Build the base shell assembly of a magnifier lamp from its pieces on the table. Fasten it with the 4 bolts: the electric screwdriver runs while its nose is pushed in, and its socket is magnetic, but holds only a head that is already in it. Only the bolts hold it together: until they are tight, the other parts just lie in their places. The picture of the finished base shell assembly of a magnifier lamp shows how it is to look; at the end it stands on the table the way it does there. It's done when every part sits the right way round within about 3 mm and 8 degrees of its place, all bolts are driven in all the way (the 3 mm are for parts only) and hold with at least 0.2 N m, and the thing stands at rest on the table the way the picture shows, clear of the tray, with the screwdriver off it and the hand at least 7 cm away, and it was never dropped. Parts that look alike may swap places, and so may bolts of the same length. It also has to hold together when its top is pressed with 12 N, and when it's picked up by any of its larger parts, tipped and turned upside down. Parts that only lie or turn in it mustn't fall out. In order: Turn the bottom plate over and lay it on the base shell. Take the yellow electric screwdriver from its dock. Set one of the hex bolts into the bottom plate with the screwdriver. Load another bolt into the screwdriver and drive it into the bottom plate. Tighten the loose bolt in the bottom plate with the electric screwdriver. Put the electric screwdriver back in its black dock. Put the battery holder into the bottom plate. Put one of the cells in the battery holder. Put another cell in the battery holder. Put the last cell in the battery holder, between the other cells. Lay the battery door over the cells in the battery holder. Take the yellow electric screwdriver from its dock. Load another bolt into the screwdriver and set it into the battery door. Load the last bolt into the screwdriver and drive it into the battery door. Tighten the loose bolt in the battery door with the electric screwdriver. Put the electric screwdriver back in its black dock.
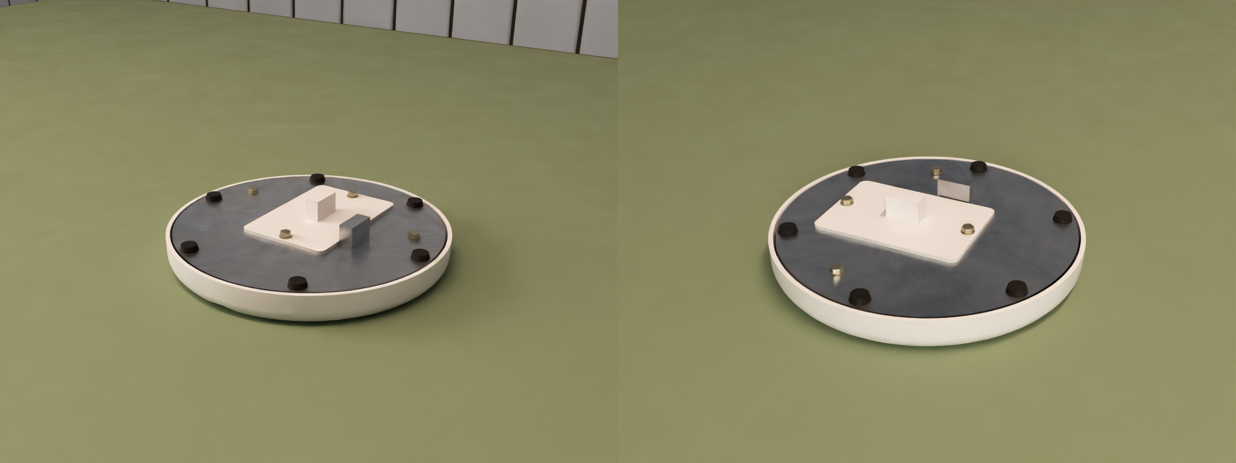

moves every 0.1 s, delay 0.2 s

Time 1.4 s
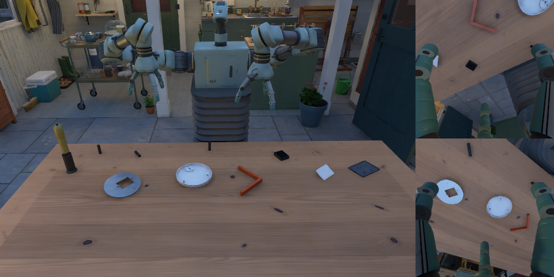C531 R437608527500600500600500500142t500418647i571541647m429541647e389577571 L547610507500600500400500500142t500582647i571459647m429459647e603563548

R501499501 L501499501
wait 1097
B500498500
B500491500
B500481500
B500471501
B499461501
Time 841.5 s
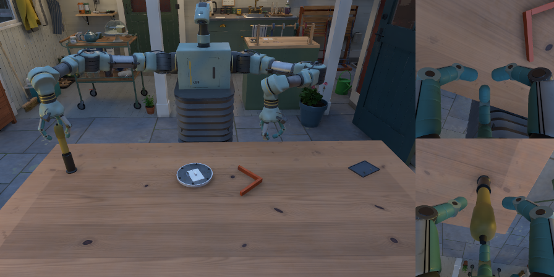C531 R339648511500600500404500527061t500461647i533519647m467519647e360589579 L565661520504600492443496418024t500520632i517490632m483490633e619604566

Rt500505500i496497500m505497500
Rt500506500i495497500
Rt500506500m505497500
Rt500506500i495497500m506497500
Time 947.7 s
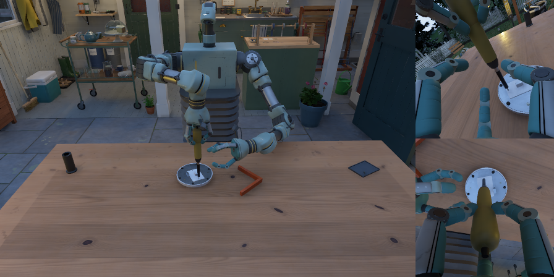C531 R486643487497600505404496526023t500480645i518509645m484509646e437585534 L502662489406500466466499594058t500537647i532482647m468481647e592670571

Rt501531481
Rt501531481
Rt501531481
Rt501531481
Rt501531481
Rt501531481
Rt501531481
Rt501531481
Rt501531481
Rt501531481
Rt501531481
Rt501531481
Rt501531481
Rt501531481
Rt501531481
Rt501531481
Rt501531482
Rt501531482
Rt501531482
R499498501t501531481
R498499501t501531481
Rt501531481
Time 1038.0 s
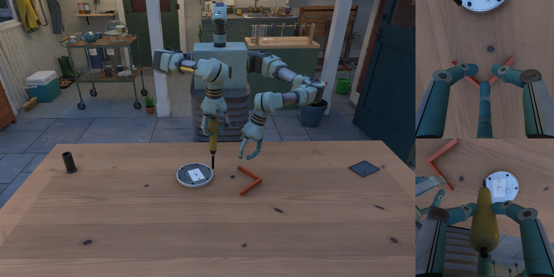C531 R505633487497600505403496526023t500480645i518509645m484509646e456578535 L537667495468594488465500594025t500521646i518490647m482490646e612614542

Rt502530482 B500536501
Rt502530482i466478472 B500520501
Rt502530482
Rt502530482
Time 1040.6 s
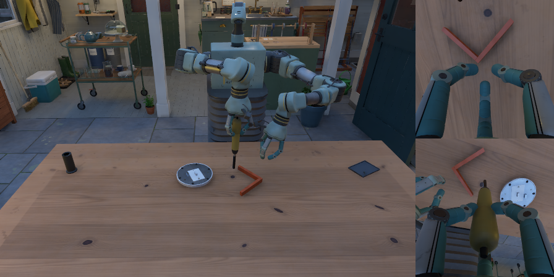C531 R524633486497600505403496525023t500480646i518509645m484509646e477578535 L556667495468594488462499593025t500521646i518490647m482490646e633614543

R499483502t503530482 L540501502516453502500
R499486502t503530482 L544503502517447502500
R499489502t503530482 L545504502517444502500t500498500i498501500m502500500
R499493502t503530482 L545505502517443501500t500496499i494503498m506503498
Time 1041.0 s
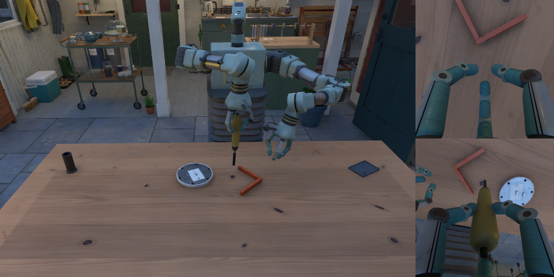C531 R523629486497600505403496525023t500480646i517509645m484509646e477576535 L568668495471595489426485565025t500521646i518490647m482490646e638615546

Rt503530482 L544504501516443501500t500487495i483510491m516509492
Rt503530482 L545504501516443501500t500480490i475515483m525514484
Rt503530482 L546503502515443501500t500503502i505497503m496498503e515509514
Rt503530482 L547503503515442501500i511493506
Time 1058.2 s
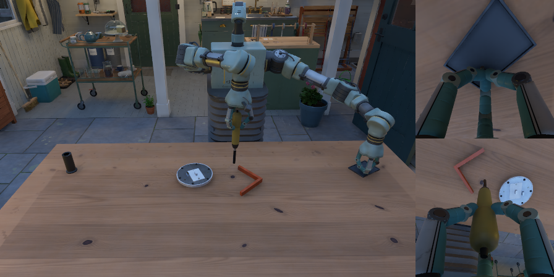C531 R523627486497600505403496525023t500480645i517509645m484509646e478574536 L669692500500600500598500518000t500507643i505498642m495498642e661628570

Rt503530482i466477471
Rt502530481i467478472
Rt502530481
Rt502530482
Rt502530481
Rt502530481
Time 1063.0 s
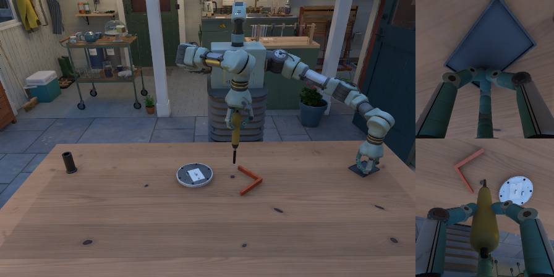C531 R523627486497600505403496525023t500480645i517509645m484509646e478574536 L669692500500600500598500518000t500507643i505498642m495499642e661628570

Rt502530482 L499488502
Rt502530482 L499482502i473515475m529515474
Rt502530482 L498479502
Rt502530482 L498481502
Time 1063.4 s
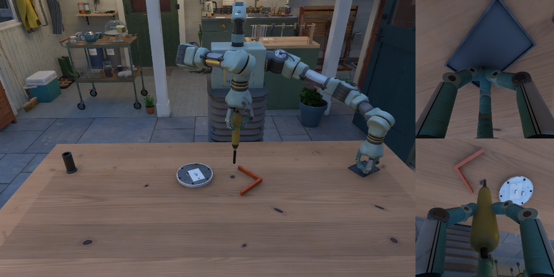C531 R524627486497600505403496525023t500480645i517509645m484509646e478574536 L669691500500600500598500518000t500507643i505498642m495498642e661628570

Rt502530482 L498486501
Rt502530482 L499492501i472515475
Rt502530482
Rt502530482
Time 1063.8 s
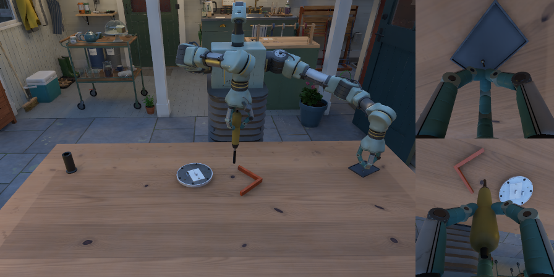C531 R523627486497600505403496525023t500480645i517509645m484509646e478574536 L669686500500600500598500518000t500507643i505498642m495498643e662625571

Rt502530482
Rt502530482
Rt502530482
Rt502530482
Rt502530482
Rt502530482
Rt502530482
Rt502530482
Rt502530482
Rt502530482
Rt502530482
Rt502530482
Rt502530482
Rt502530482
Rt502530482
Rt502530482
Rt502530482
Rt502530482
Rt502530482
Rt502530482
Rt502530482
Rt502530482
Rt502530482
Rt502530482
Rt502530482
Rt502530482
Rt502530482
Rt502530482
Rt502530482
Rt502530482
Rt502530482
Rt502530482
Rt502530482
Rt502530482
Rt502530482
Rt502530482
Rt502530482
Rt502530482
Rt502530482
Rt502530482 L499495501
Rt502530482 L499493501t500479486i475513478m526514477
Rt502530482 L499491501t500482489i478512483m523512482
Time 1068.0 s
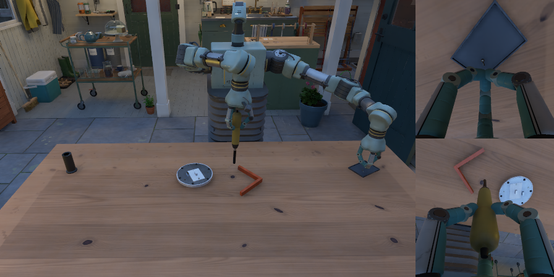C531 R523627486497600505403496525023t500480645i517509645m484509646e478574536 L669685500500600500598500518000t500507643i505498642m495498643e662625571

Rt502530482 L499492501t500482488i477512482m524512481
Rt502530482 Lt500487493i484508489m517509488
Rt502530482 Lt500499499i498500499m502500498
Rt502530482 L499501502t500507502i507495503m493495503
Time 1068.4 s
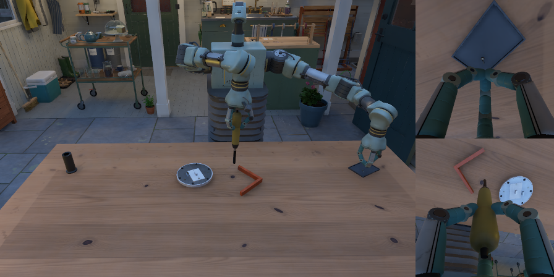C531 R523627486497600505403496525023t500480645i517509645m484509646e478574536 L669683500500600500598500518000t500507644i505498643m495498643e662624571

Rt502530482 L498503502t500507502i507495503m493495503
Rt502530482 L498503502i506496503
Rt502530482
Rt502530482
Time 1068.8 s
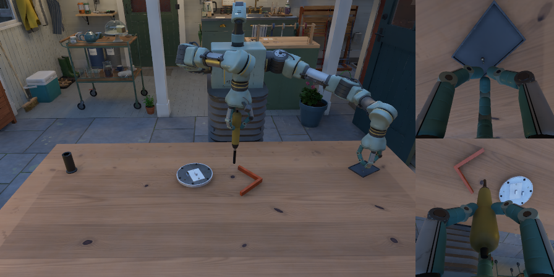C531 R523627486497600505403496525023t500480645i517509645m484509646e478574536 L669684500500600500598500518010t500514646i511494645m489494646e662624571

Rt502530482
Rt502530482
Rt502530482
Rt502530482
Rt502530482
Rt502530482
Rt502530482
Rt502530482
Rt502530482
Rt502530482
Rt502530482
Rt502530482
Rt502530482
Rt502530482
Rt502530482
Rt502530482
Rt502530482
Rt502530482
Rt502530482
Rt502530482 L499499501
Rt502530482 L499503502500501500500
Rt502530482 L498508503i499500500
Rt503530482 L498512503t500494497i492504496m507504496
Rt503530482 L498514502t500487494i483510490m516509490
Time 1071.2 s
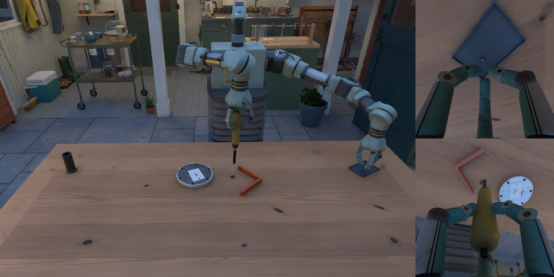C531 R523627486497600505403496525023t500480645i517509645m484509646e478574536 L669685500500600500598500518013t500515646i513493646m488493646e662624570

Rt503530482 L499512502t500481489i477514483m524513483
Rt503530482 L500508501i481511486
Rt503530482 Lt500488493i484509488m516508489
Rt503530482 Lt500490495i486507490m514507491
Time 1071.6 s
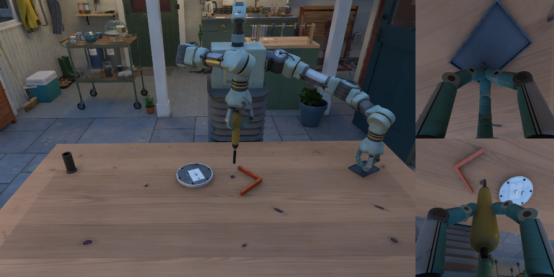C531 R523627486497600505403496525023t500480645i517509645m484509646e478574536 L669690500500600500599500517000t500508643i505498643m494498642e662627571

Rt503530482 Lt500491495i487507491m513506492
Rt503530482 Lt500492496i488506492m512506493
Rt503530482 Lt500493496i489506493m511505493
Rt503530482 Lt500505503i506496504m495496504
Rt503530482
Rt503530482
Rt503530482
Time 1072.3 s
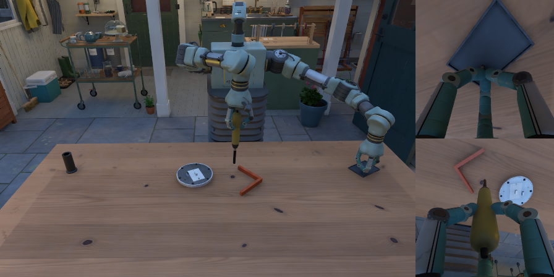C531 R523627486497600505403496525023t500480645i517509645m484509646e478574536 L669691500500600500599500517000t500509644i506497644m494497643e661627571

Rt503530482
Rt503530482
Rt503530482
Rt503530482
Rt503530482
Rt503530482
Rt503530482
Rt503530482
Rt503530482
Rt503530482
Rt503530482
Rt503530482
Rt503530482
Rt503530482
Rt503530482m528483479
Rt503530482
Rt503530482
Rt503530482
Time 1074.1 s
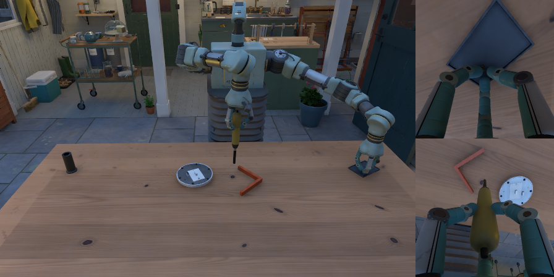C531 R523627486497600505403496525023t500480645i517509645m484509646e478574536 L669691500500600500599500517009t500513646i511494647m489494646e661627571

Rt503530483i467478473
Rt503530483
Rt503530482
Rt503530481i467478472
Rt503530481
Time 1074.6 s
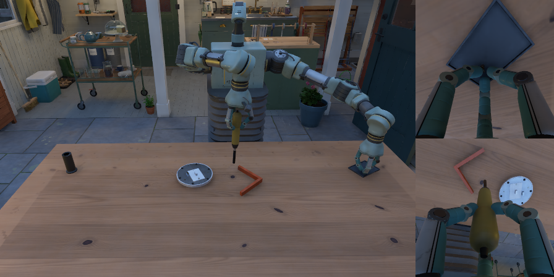C531 R523627486497600505403496525023t500480646i517509645m484509646e478574536 L669691500500600500599500517009t500513646i511494647m489494646e661627571

Rt503530481
Rt503530482i467478473
Rt503530482
Rt503530482
Rt503530482
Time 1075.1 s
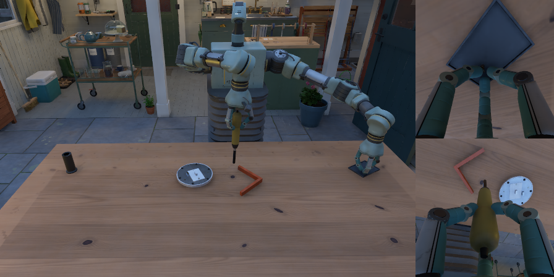C531 R523627486497600505403496525023t500480646i517509645m484509646e478574536 L669691500500600500599500517009t500513646i511494647m489494646e661627571

Rt503530482
Rt503530482
Rt503530482
Rt503530482
Rt503530482
Rt503530482
Rt503530482
Rt503530482
Rt503530482
Rt503530482
Rt503530482 L498499502
Rt503530482 L498501502
Rt503530482 L498502502
Rt503530482 L498503502
Rt503530482 L498502502
Rt503530482
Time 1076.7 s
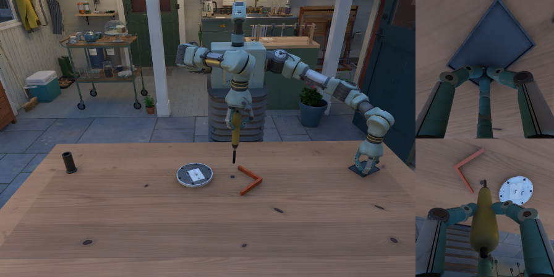C531 R523627486497600505403496525023t500480646i517509645m484509646e478574536 L669692501500600500599500517009t500513646i511494647m489494646e661628571

Rt503530482 Lm499499500
Rt503530482
Rt503530482 Lt500497499i495502498m505502498
Rt503530482 Lt500487494i484509490m517509490
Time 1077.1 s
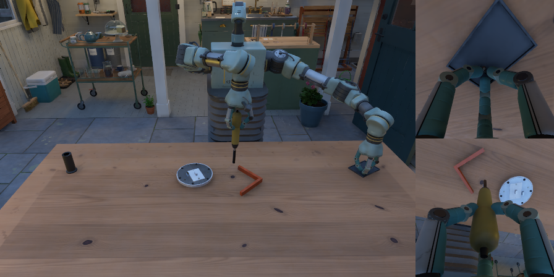C531 R523627486497600505403496525023t500480646i517509645m484509646e478574536 L668692501500600500599500517009t500513646i511494646m489494646e661628571

Rt503530482 Lt500479487i474515480m527515480
Rt503530482 L498500501t500479486i474515478m526515478
Rt503530482 Lt500483489i477511482m524514481
Rt503530482 Lt500482488i476512480m524514479
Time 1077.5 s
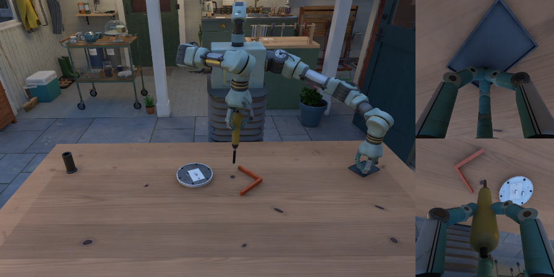C531 R524627486497600505403496525023t500480646i517509645m484509646e478574536 L668693501500600500599500517000t500506643i505499643m495497644e661628571

Rt503530482 Li475512479m525515478
Rt503530482 Lt500481487m526515477
Rt503530482 Li474513477m526516476
Rt503530482 L499497502t500480486i473513476m527516475
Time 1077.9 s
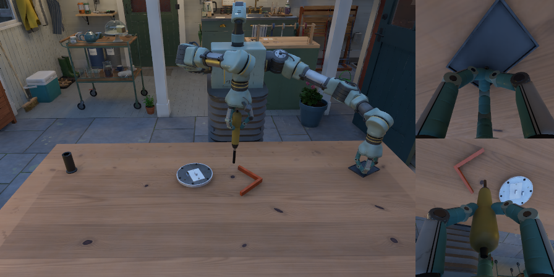C531 R523627486497600505403496525023t500480646i517509645m484509646e478574536 L668693501500600500599500517000t500506643i505500643m495496644e661628571

Rt503530482 L499494502t500479485i472513475m528517474
Rt503530482 L499487502i472514474m528517473
Rt503530482 L499481501t500478484i471514473m529518472
Rt503530482m528483480 L499478501
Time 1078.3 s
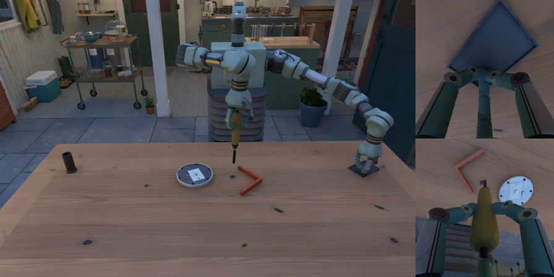C531 R523627486497600505403496525023t500480646i517509645m484509646e478574536 L668692501500600500599500517000t500505643i505500643m495496643e661628571

Rt503530482 L498480501
Rt503530482 L498486501
Rt503530482
Rt503530482 L499496502
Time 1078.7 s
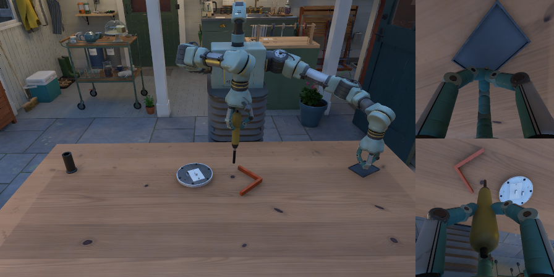C531 R523627486497600505403496525023t500480646i517509645m484509646e478574536 L668686501500600500599500517000t500505643i505500643m495496643e662625571

Rt503530482
Rt503530482
Rt503530482
Rt503530482
Rt503530482
Rt503530482
Rt503530482
Rt503530482
Rt503530482
Rt503530482
Rt503530482
Rt503530482
Rt503530482
Rt503530482
Rt503530482 L499498501
Rt503530482
Rt503530482
Rt503530482
Rt503530482
Rt503530482
Rt503530482
Rt503530482
Rt503530482
Rt503530482
Rt503530482
Rt503530482
Rt503530482
Rt503530482
Rt503530482
Rt503530482
Rt503530482
Rt503530482
Rt503530482
Rt503530482
Rt503530482
Rt503530482
Rt503530482
Rt503530482 L499495502
Rt503530482 L499491502
Rt503530482 L500486502
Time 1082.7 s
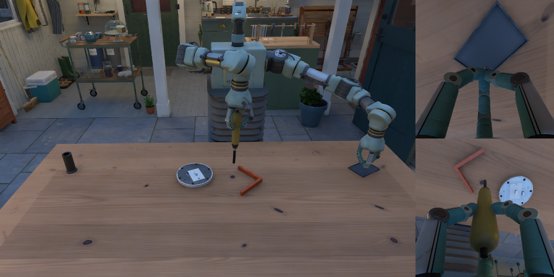C531 R523627486497600505403496525023t500480646i517509645m484509646e478574536 L668685501500600500599500517000t500505643i505500643m495496643e663624571

Rt503530482 L500482501
Rt503530482 L499481501
Rt503530482 L499483501500501500500
Rt503530482 L498487501
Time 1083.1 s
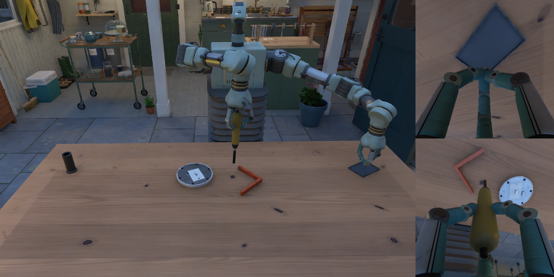C531 R523627486497600505403496525023t500480646i517509645m484509646e478574536 L668682501500600500599500517000t500505643i505500643m495496643e663623571

Rt503530482
Rt503530482
Rt503530482 L499498502
Rt503530482
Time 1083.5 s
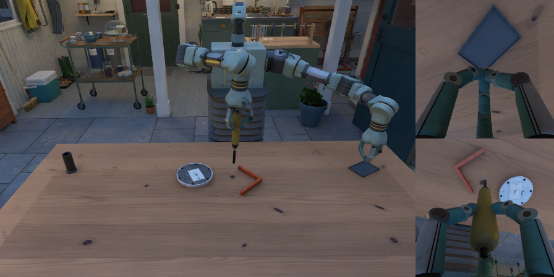C531 R523627486497600505403496525023t500480646i517509645m484509646e478574536 L668678501500600500599500516000t500505643i505500643m495496643e664621571

Rt503530482
Rt503530482
Rt503530482m528482480 B500499500
Rt503530482 B500490500
R498498502t503530482 B500475499
Rt503530482 B501458499
Rt503530482i466478472 B501447498
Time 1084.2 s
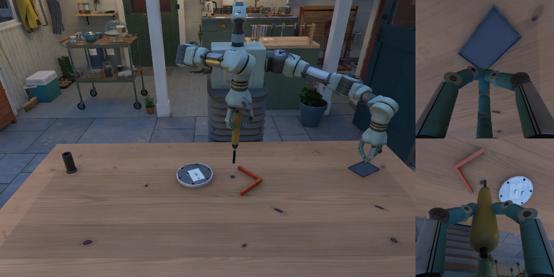C531 R523627486497600505403495525023t500480646i517509645m484509646e477574536 L668678501500600500599500516000t500505643i505500643m495496643e663621571

Rt503530482 B501441498
Rt503530482m528483480 B500442498
Rt503530482i467477472 B500450499
Rt503530482 B500464499
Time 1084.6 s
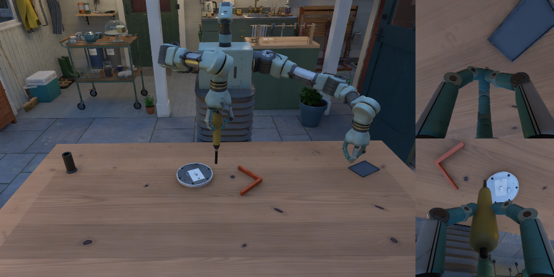C531 R501627486497600505404496526023t500480646i517509645m484509646e456574536 L647677500500600500599500516000t500505643i505500643m495496643e643620570

Rt503530482 B501481499
Rt503530482
Rt503530482i467478473
Rt503530482
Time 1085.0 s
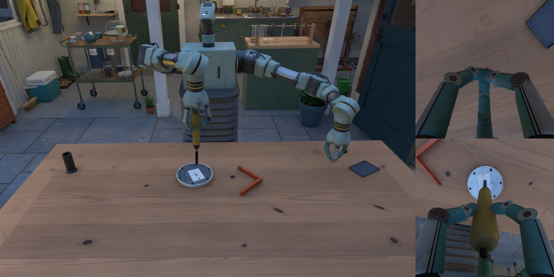C531 R485627486498600505404496526023t500480646i517509645m484509646e441574536 L630677499501600500599499516000t500505643i505500643m495496643e627621570

Rt503530482
Rt503530482i467477472
Rt502530482
Rt502530482
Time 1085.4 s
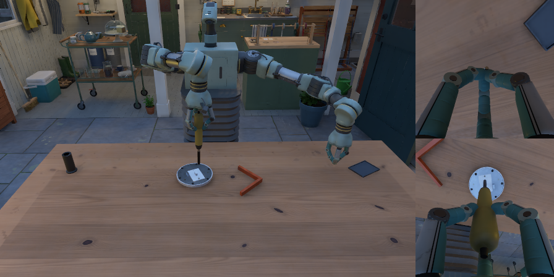C531 R488627486497600505404495526023t500480646i517509645m484509646e442574536 L632678499500600500599500516000t500505643i505500643m495496643e628621570

Rt502530482i467478473
Rt502530482
Rt502530482
Rt502530481i467477472
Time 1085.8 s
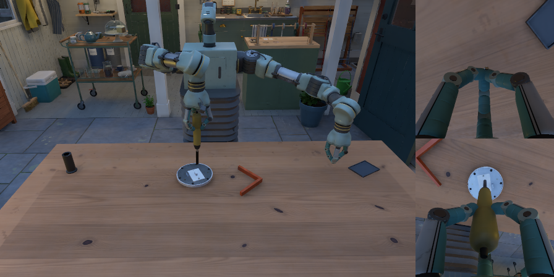C531 R486627486497600505404496526023t500480646i517509645m484509646e441574536 L631678499500600500599500515000t500505643i505500643m495496643e627621570

Rt502530481
Rt502530482
Rt502530482i467478473
Rt502530482
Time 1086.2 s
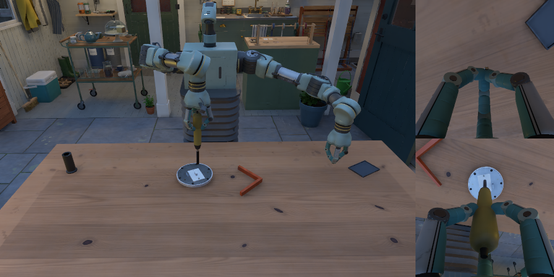C531 R486627486497600505404496526023t500480645i517509645m484509646e441574536 L632678499500600500599500515000t500505643i505500643m495496643e628621570

Rt502530482
Rt502530481i467477472
Rt502530481
Rt502530482
Rt502530482i467478473
Rt502530482
Rt502530482
Rt502530481i467477472
Rt502530481
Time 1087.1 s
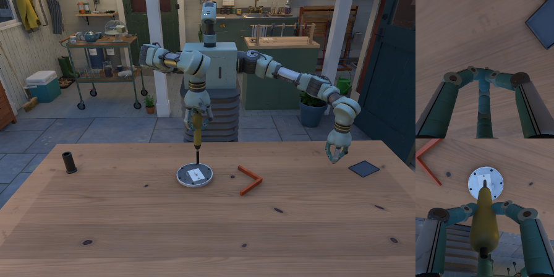C531 R487627486497600505404496526023t500480645i517509645m484509646e441574536 L632678499500600500599500515000t500505643i505500643m495496643e628621570

Rt502530482
Rt502530482i467478473
Rt502530482
Rt502530482
Rt502530481i467477472
Rt502530481
Rt502530482i467477473
Rt502530482
Rt502530482
Rt502530482
Rt502530482
Rt502530482
R500495504t502530482 L499496501
R500493507t502530482 L498492502
R503490517t502530482 L497487503500502500500
R505488528t502530482 L494482504499505501500
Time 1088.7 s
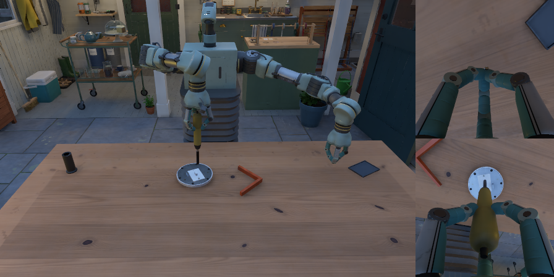C531 R487627486497600505404496526023t500480646i517509645m484509646e441574536 L632678499500600500599500515000t500505643i505500643m495496643e628621570

R509488544500500499500t502530482 L485481506498513504500
R512489557500500498500t502530482 L476483509496521506500
R514491567500499498500t502530482 L465489511494532509500
R514492570t502530482 L457494513492540511500
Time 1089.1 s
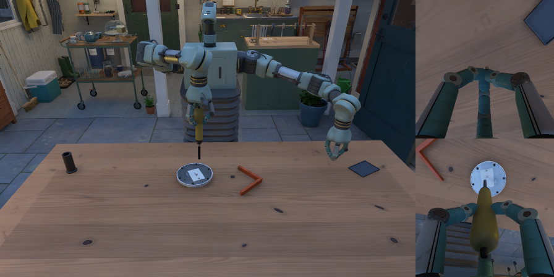C531 R488624493497600505404496526023t500480646i517509645m484509646e437571537 L630673500499600500599501510000t500505643i505500643m495496643e629618571

R512494566500499499500t502530481 L452498515490545512500
R510495558500500499500t502530481 L449500516488547512500
R508496545t502530481 L449501517486547511500
R505497531t502530482 L449502516484546510500
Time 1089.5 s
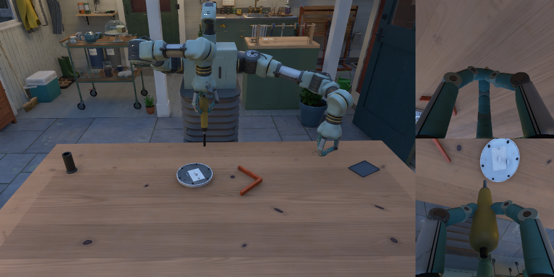C531 R493622515499600504403498525023t500480645i517509645m484509646e429569539 L617671503487599495594511469000t500505643i505500643m495496643e632619576

R503497518501500499500t502530482 L450501515482545510500
Rt502530482 L449502515480545509500
Rt502530482 L449501516478545509500
Rt502530482 L449502516476544508500
